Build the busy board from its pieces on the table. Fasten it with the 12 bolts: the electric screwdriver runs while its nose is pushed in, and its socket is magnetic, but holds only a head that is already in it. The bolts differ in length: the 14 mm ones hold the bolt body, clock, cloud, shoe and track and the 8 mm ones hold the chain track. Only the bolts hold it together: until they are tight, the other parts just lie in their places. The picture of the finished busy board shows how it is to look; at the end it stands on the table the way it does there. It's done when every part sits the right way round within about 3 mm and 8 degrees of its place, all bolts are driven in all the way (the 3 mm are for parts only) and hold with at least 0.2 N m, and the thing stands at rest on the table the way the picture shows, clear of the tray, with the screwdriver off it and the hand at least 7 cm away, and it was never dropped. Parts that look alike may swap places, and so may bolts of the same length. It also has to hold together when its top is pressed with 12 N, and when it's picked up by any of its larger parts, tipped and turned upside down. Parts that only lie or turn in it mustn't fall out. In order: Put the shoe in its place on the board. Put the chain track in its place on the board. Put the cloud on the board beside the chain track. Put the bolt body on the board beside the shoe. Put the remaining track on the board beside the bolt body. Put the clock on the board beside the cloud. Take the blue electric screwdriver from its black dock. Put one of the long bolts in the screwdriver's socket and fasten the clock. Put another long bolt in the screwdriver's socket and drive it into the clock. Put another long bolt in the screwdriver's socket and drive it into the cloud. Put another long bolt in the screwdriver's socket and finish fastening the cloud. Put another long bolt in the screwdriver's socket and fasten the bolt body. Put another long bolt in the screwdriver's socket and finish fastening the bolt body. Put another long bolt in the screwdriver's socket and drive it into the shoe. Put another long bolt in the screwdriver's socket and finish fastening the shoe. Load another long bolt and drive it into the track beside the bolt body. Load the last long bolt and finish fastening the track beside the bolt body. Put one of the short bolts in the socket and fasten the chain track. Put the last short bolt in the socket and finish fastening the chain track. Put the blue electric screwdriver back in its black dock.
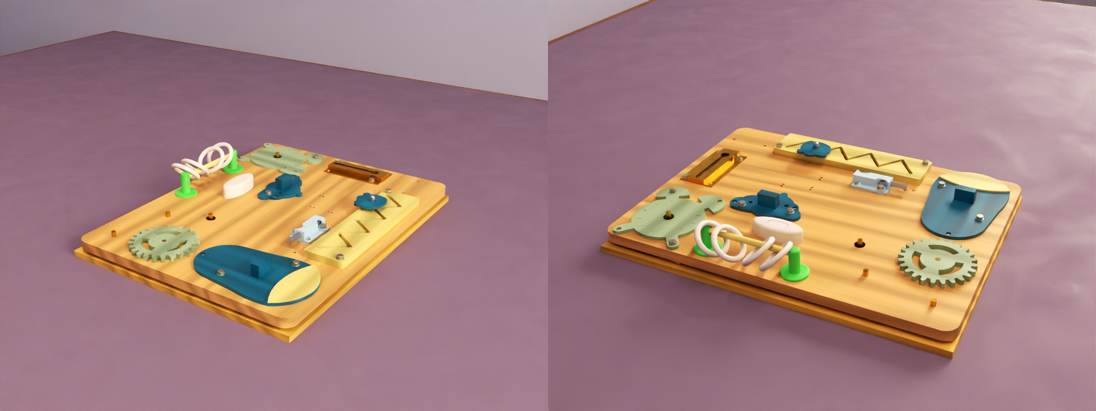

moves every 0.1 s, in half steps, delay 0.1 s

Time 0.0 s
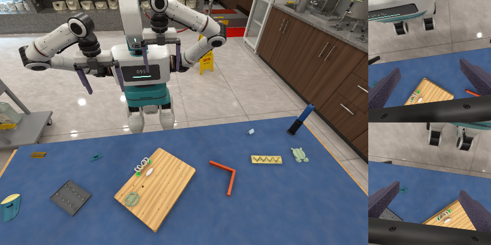C547 R413619404500600500599500515128e347586414 L474605430500600500599500516128e535573454

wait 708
R500494500 L500494500
R500482500e500482500 L500482500e500482500
R500468500e498466499 L500468500e502466501
R500458500e498454499 L500458500e503454499
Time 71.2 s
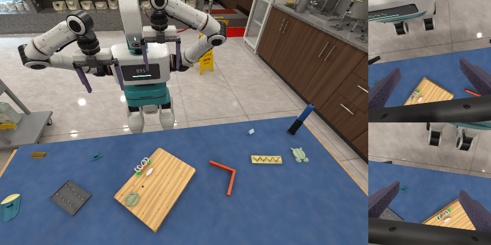C547 R413614404500600500599500515128e347582415 L473601430500600500599500516128e535569454

R500448500e498446499 L500448500e501446498
R500440500e498438499 L500440500e501438498
R500436500e498434496 L500436500e504432498
R500436500e497430493 L500436500e508428495
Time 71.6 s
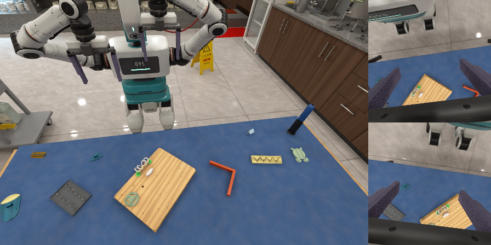C547 R413602404500600500599500515128e348570416 L474588430500600500599500516128e534558455

R500440500e495430490 L500440500e511428490
R500446500e491434487 L500446500e513432484
R500456500e492444483 L500454500e516438479
R500468500e491456480 L500466500e515450476
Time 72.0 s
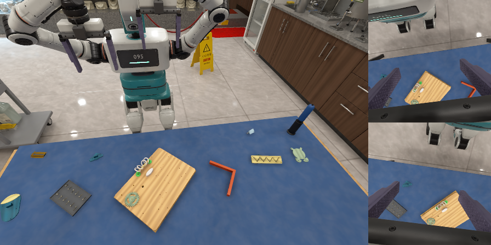C547 R413590404500600500599500515128e348558417 L473576430500600500599500516128e533546457

R500482500e490470482 L500482500e517466478
Re491484487 Le514480483
hold
hold
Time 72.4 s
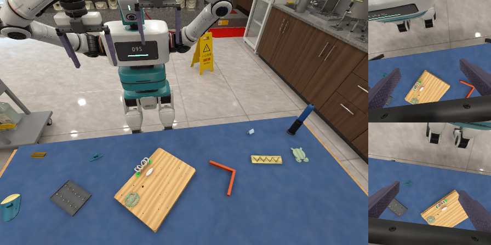C547 R413587404500600500599500515128e347554414 L473574430500600500599500516128e536542454

R500500500
hold
hold
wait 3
R503500499 L502500501 B502500505
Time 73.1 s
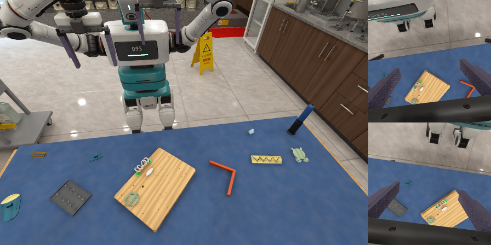C547 R413587404500600500599500515128e347555414 L473574430500600500599500516128e535542454

R508500498500498500500 L507500504500498500500 B506500517
R520500494500494500500 L516500508500492500500 B511500531
R534500491500490500500 L525500513500490500500e518500524 B516501545
R539500494500488500500 L527500517500490500500 B520501556
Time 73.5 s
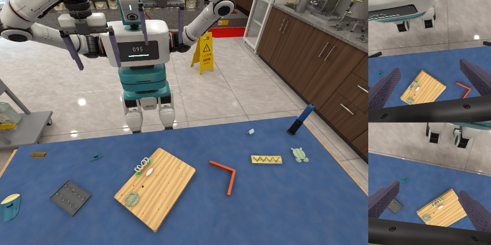C547 R422587399501600499597500525128e359554402 L480574431501600500597499526128e542542462

R537500498500488500500 L522498517500490500500 B523501564
R527500498500490500500 L516500515502490501500e512498522 B525501569
R519500500500494500500 L510500511500492500500 B526502571
R511500502 L506500509 B525502569
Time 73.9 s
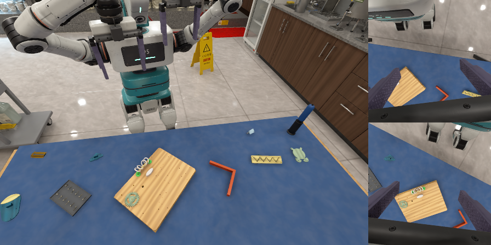C547 R451587389500600500586500551128e389553378 L498574436500600500586500551128e551542479

L502500504 B522502564
R491500499500502500500 L496498495500502500500 B519501555
R482498495500506500500 L491498487500506500500 B516501544
R474498493498508499500 L489500481500508500500 B511500531
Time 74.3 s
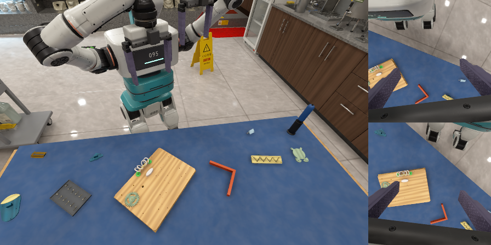C547 R473587386500600500576500565128e411554363 L511573440500600500575500566128e554542490

R468500491500510500500 L486500477500510500500 B506500517
R462500489500512500500 L483498475500512500500 B503500501
R458500487500512500500 L481500471500514500500 B504500486
R458500487500512500500e453500498 L483500468500514500500 B509500471
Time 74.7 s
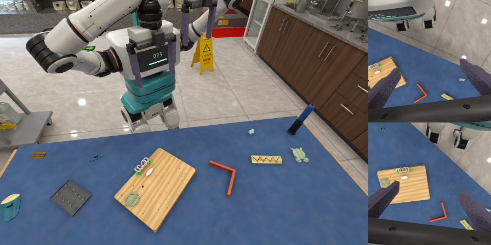C547 R470587382500600500579500562128e406555359 L511573435500600500578500562128e553541484

R460500488500514500500 L483500468500512500500 B515499457
R460500491500514500500e456500505 L482500469500512500500 B520499446
R463500495500512500500 L481502474500512500500 B523499437
R472500499500508500500 L483500482500510500500 B525499431
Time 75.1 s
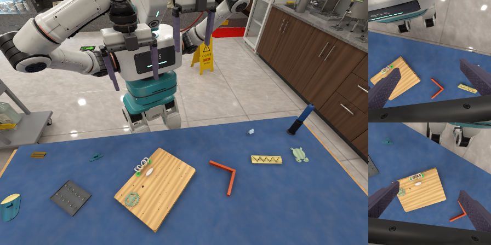C547 R452588373501600499591500541128e384555362 L504573414500600500591500542128e554541454

R480498501502506501500e478498508 L489500488500506500500 B526498429
R487500501502504501500 L493500493500504500500 B525498431
B523498435
R504500500500498500500 L504500505498498499500 B520499443
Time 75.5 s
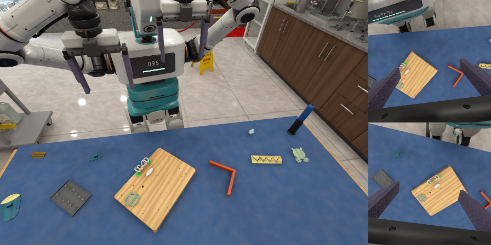C547 R433588364500600500599500516128e365555370 L493574391500600501599500517128e552541420

R514498497500494500500 L512500508498494499500 B517500453
R525498495500492500500 L518500512500492500500 B512500466
R531500492499490502500 L522500514500490500500 B507500480
R534500491499490502500e533500478 L525498516499488502500
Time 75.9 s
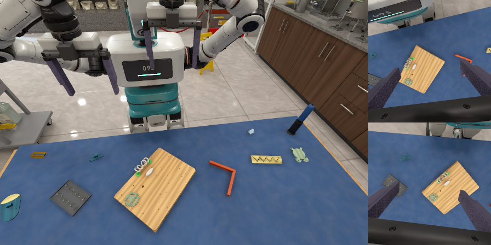C547 R427587360500600500600500508128e362554372 L489574381501600500600499508128e552541405

R533498493500490500500 L525498516499490502500
R528500494500492500500 L521500511500492500500
R514500497498494499500 L510500507
R504500498 L503500502
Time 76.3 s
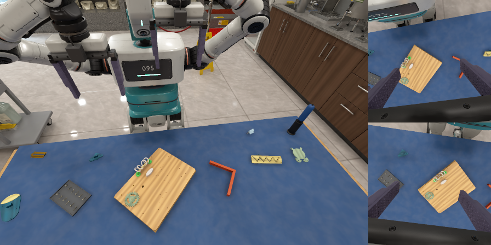C547 R433587358500600500599500514128e367554369 L494574384500600500599500515128e556542408

R501500498
hold
hold
hold
